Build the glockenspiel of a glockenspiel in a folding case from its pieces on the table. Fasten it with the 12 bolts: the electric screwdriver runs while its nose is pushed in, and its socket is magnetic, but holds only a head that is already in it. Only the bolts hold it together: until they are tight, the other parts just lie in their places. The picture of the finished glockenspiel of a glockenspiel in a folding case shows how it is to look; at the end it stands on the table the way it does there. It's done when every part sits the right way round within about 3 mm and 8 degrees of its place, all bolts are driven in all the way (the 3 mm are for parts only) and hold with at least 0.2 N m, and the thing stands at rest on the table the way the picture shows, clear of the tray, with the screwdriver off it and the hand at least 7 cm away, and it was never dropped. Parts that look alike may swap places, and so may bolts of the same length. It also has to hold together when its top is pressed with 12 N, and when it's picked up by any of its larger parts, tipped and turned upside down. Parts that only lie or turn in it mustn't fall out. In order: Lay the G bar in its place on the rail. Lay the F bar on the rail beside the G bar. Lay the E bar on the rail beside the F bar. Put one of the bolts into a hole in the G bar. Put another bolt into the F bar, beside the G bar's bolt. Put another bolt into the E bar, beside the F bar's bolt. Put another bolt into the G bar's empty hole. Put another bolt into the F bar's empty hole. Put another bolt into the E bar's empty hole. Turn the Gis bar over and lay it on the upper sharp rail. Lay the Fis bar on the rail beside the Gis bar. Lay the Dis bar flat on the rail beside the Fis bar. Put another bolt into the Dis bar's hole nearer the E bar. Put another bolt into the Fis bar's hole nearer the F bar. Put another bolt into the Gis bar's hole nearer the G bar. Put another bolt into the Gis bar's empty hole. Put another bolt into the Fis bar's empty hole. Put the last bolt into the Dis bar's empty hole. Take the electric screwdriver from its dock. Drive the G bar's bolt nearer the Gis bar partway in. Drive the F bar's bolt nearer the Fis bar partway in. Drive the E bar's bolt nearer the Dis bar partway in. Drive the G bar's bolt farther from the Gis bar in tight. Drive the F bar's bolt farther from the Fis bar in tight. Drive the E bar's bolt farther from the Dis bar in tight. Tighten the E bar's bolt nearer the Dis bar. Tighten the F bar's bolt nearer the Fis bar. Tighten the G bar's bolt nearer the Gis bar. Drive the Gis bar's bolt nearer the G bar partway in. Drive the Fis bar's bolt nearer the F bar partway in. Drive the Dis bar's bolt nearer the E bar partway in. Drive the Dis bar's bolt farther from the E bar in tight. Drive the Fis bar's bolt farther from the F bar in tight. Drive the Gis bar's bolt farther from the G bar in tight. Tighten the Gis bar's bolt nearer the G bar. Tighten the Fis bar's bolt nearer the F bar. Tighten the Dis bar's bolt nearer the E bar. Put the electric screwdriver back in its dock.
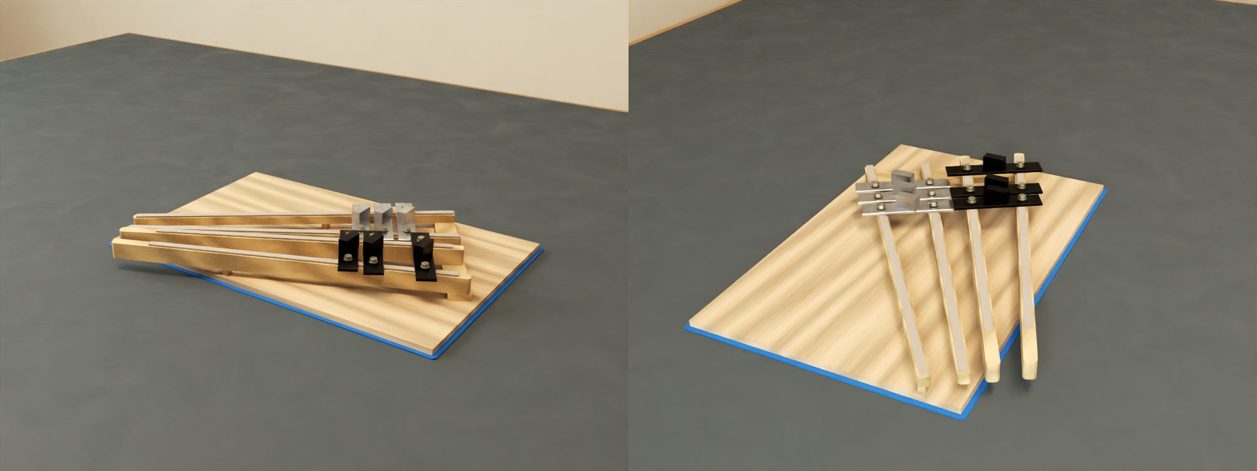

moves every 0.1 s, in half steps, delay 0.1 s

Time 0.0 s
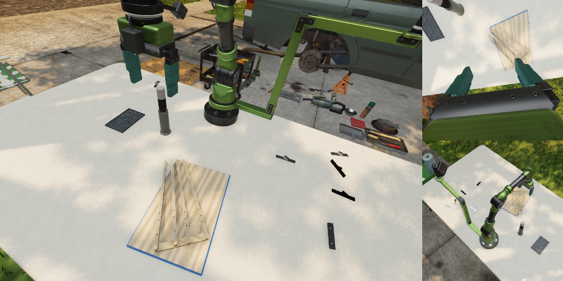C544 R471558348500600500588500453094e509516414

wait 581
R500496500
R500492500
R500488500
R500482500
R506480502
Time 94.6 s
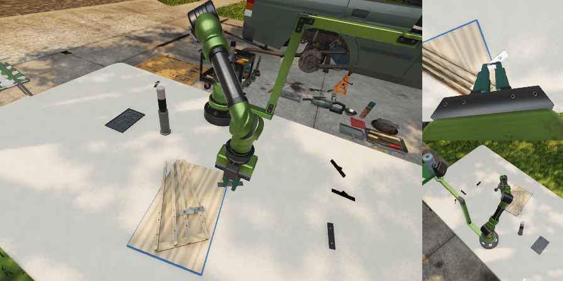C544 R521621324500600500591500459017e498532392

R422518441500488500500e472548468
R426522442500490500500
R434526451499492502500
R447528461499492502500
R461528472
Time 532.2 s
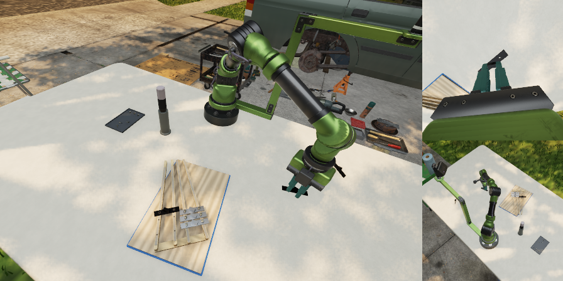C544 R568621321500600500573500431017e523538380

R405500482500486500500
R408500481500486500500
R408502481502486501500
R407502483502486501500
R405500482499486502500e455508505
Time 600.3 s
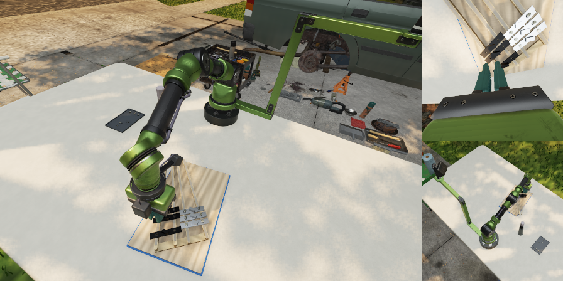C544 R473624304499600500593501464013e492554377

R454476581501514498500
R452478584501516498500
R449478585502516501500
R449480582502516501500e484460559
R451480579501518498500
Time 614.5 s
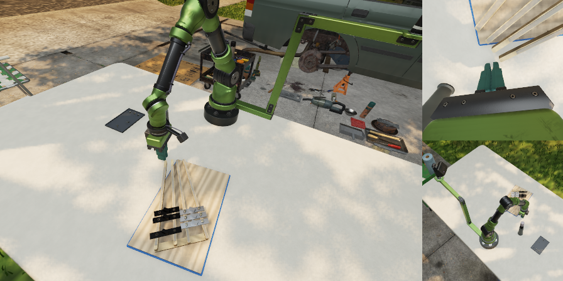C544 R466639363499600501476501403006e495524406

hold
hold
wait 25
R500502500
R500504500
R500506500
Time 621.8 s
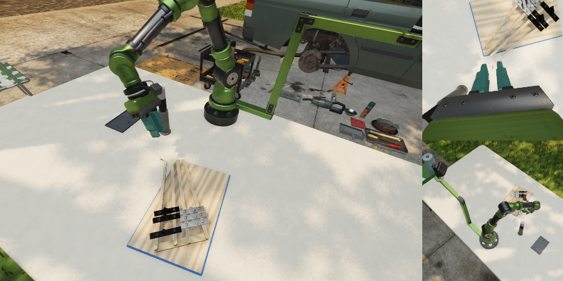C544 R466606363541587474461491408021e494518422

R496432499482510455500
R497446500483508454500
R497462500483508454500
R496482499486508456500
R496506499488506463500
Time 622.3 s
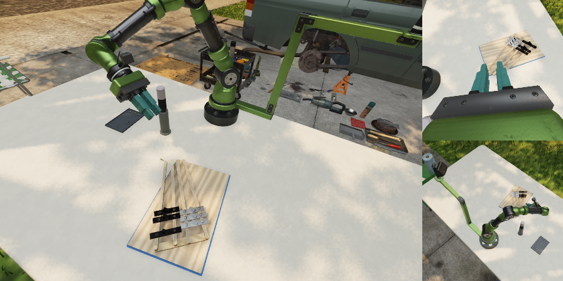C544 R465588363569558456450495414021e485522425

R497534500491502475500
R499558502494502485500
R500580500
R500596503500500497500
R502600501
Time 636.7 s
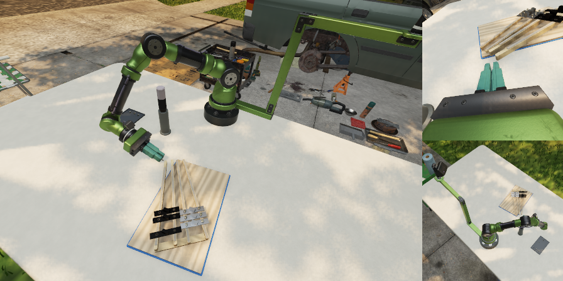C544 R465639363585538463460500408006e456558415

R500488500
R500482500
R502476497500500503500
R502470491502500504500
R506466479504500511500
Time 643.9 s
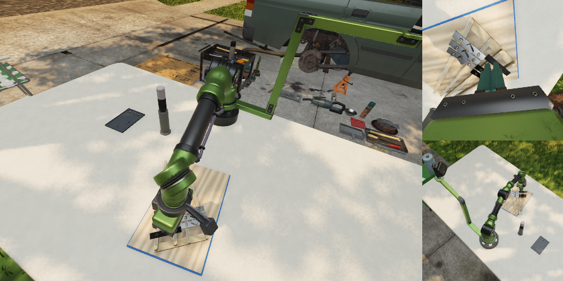C544 R485628297492600503463500407006e511557369

R511504496
R511508496
R511510496
R508512496
R504510498
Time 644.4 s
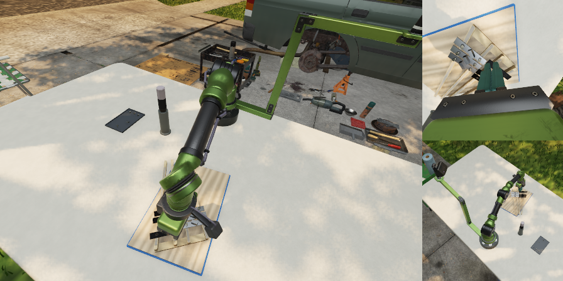C544 R487630296492600503463500407006e512558368

R501510498
R500508500
R500506500
R500504500
R500504500
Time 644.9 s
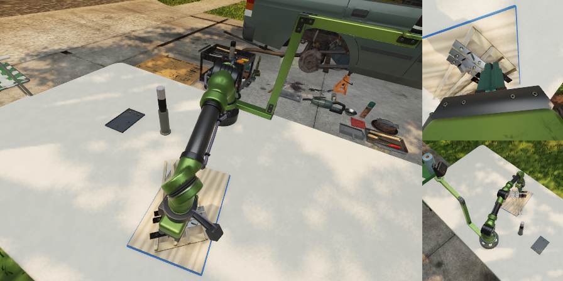C544 R488633296492600503463500407006e512559368

R500504500
hold
hold
hold
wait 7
R500502500
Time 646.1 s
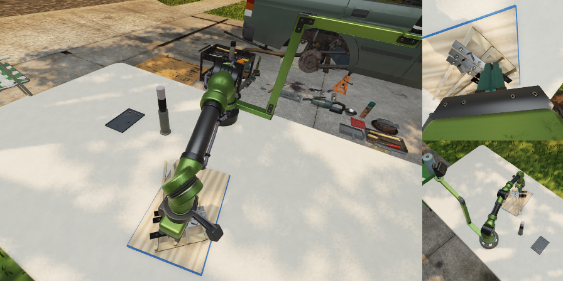C544 R488633296492600503463500407006e512559368

R500500500
R500498500
R497496500
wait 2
R500502500
hold
R500504500
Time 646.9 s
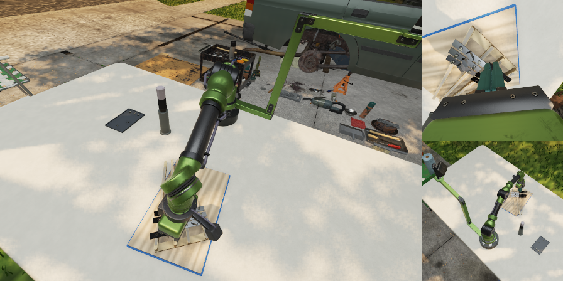C544 R487632296492600503463500407006e512559368

R500506500
hold
hold
hold
hold
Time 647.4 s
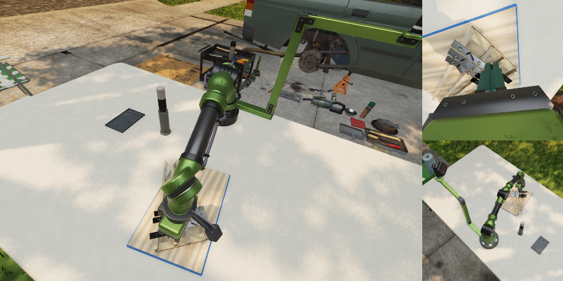C544 R487633296492600503463500407006e512559368

Re510504497
hold
hold
hold
hold
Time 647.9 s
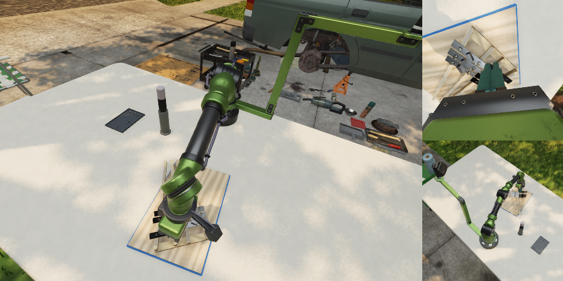C544 R487633296492600503463500407006e513560368

hold
R502502501
R502504501
R501504498
R500504500
R500504500
R500502500
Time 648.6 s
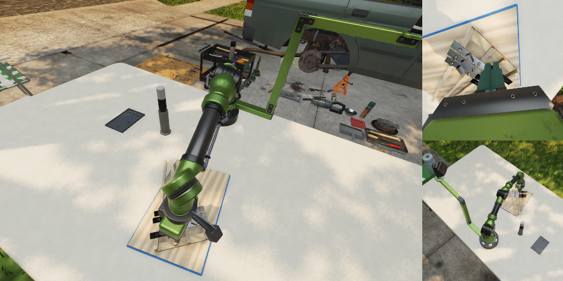C544 R488634296492600503463500407006e514560367

hold
hold
hold
hold
hold
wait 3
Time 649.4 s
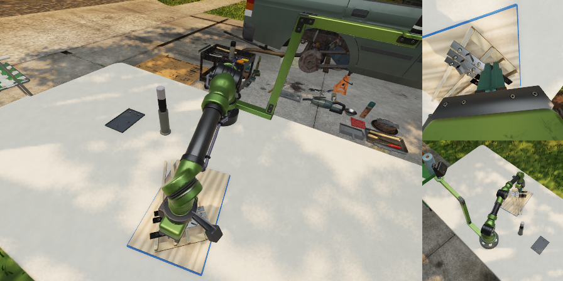C544 R488634296492600503463500407006e514560367

R500502500500500500514
R500502500500500500504
hold
hold
hold
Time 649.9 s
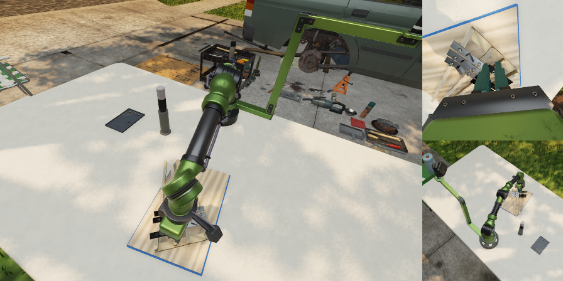C544 R488634296492600503463500407010e514560367

hold
hold
hold
hold
hold
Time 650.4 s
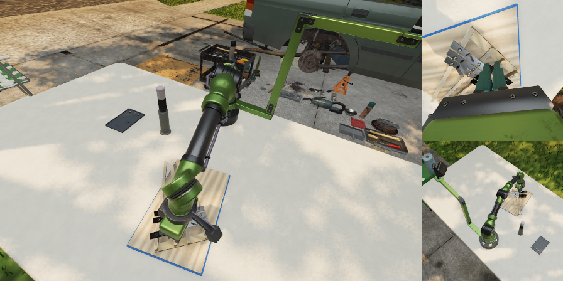C544 R488635296492600503463500407010e514560367

hold
hold
hold
hold
hold
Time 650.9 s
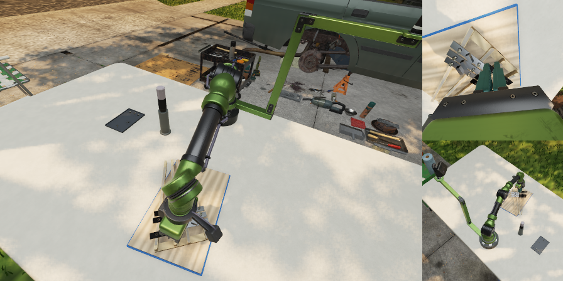C544 R488634296492600503463500407010e514560367

hold
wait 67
R500496500
R500492500
R500484500
R499480502
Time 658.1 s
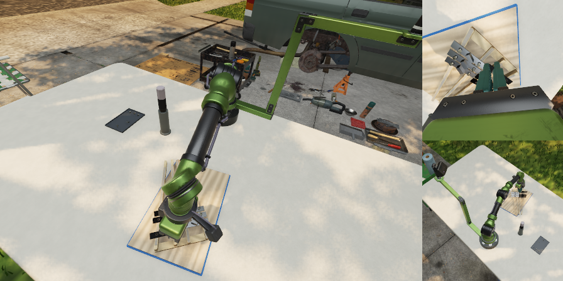C544 R488634296492600503463500407010e514560368

R496476505498500499500
R490476515497502498503
R479476530495504496500
R467476545492506494500
R458478561486508492500
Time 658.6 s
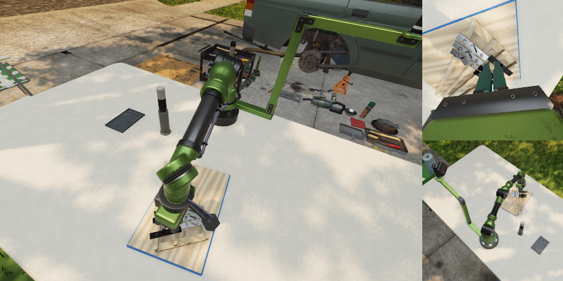C544 R485628300493600501461498408012e513552371

R449482572485510490500
R447486578485510490500
R448490579483510489500
R448494579484512488500
R446496579484512488500
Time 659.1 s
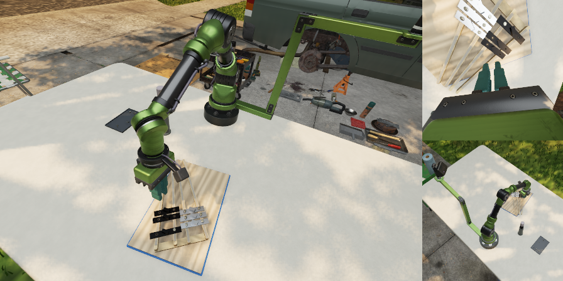C544 R472623319502599486453489412013e506533388

R445498576483510486500
R446498575483510486500
R448496576481512485500
R448496576482512484500
R445498576482512484500
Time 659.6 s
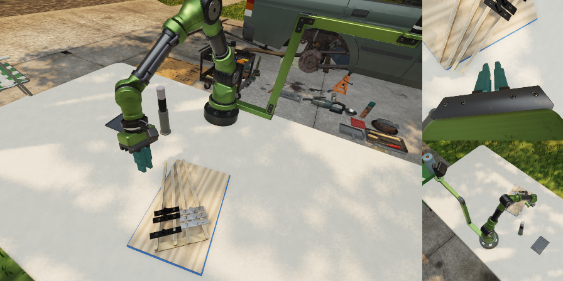C544 R457622340512594469442481421013e496525404

R447500578481512482500
R447500578480512480500
R446498575480512480500
R446496575482512481500
R448498576480510480500
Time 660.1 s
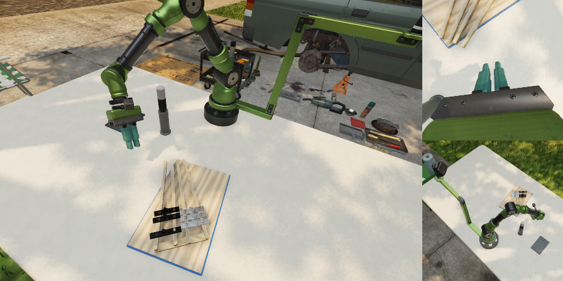C544 R442622361523584450430479432013e484525416

R448500576482510478500
R448500576482510478500
R446498575482510478500
R446500575482510478500
R446504575483508476500e445558528
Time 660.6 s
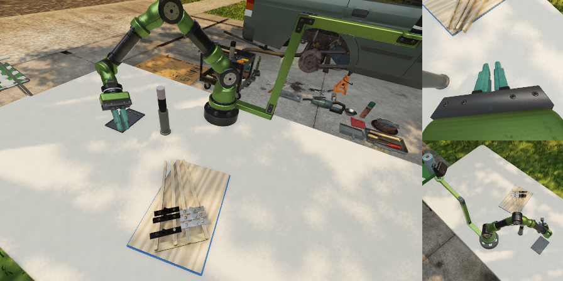C544 R428621382533568434419483443013e469534428

R446508575483508476500e446568514
R448514573484508478500e445578515
R450522573483506479500e446590524
R451532569485506480500e449602529
R456538559486506482500e458604531
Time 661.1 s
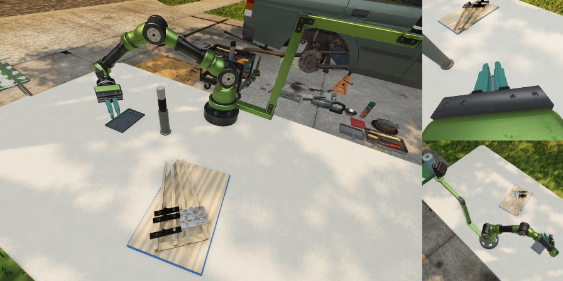C544 R413624403540548422413493451013e454553435

R467538543490504484500
R479534527493502489500e483572525
R490526513497502495500
R497520500
R500512497498502499500
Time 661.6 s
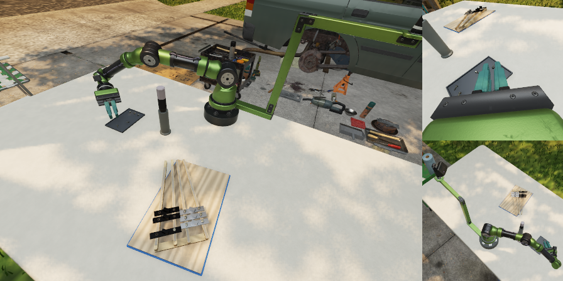C544 R406633413543537417411500454013e447575442

R502506497
R501502498500500500500
hold
hold
hold
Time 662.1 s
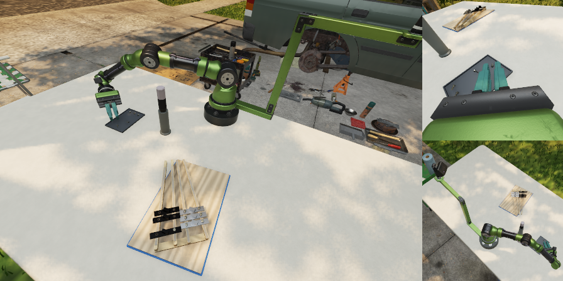C544 R406635412543536417411500454013e447577442

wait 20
R502500497
R507502488
R512506481
R513508477
R513508477
R511508483
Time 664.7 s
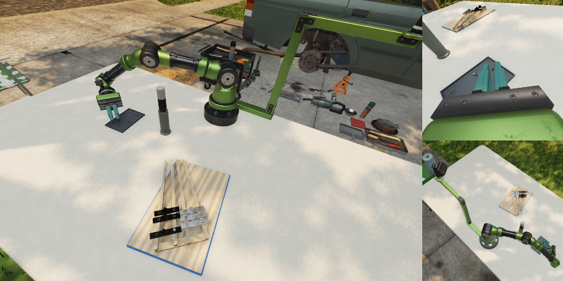C544 R408636409542536417411500454013e447574439

R509508489
R504508495
R501506498
hold
hold
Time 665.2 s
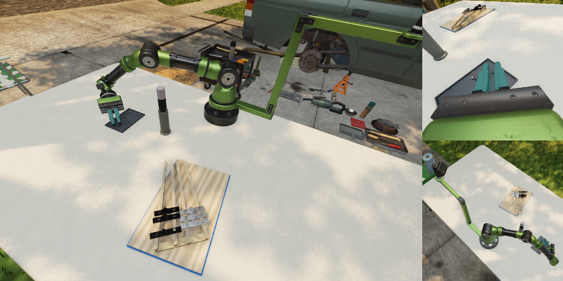C544 R410638406542536417411500454013e447574437

hold
hold
Re500496516
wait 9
R500502500500500500487
hold
hold
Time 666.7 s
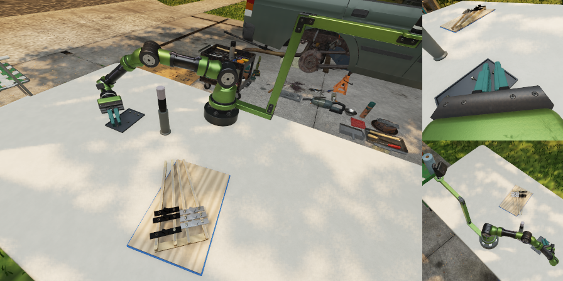C544 R410638406543536417411500454013e447573439

hold
hold
hold
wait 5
Re501496511
hold
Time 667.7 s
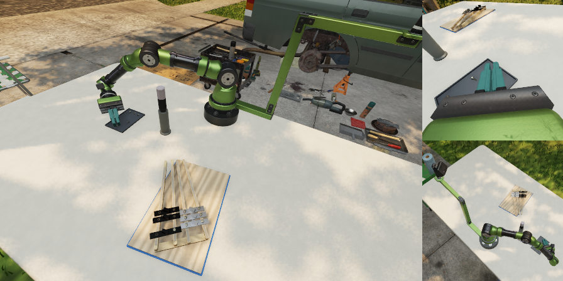C544 R410638406542536417411500454006e447573439

hold
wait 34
R500498500
R500494500
R500486500
R501478498
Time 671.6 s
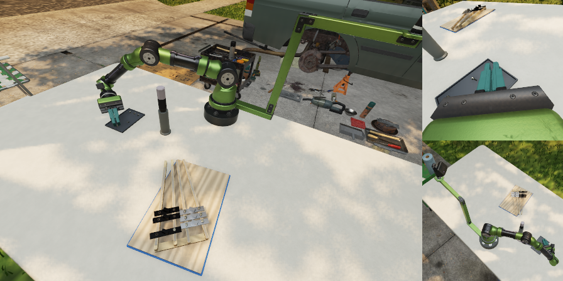C544 R410637406542536417411500454006e447573440

R504472495502500501500e507474485
R510468487503498505500
R519464476505496509500
R527460463507496513500
R538460448512494520500
